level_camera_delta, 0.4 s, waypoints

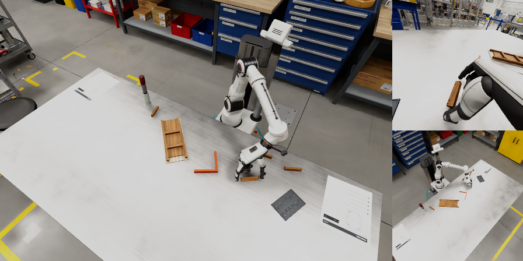R 282 1065 533, 4 92 -40, -99 0 -10, 79, tips 22 -2 176, 21 135 178, 9 61 105, -14 57 93, -30 56 84. Base. Camera 1847, 0 78 63, 100 0 0

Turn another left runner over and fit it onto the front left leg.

R500501500500500500493t500508500i500493500m500500500r500500500l500500500 B500500500
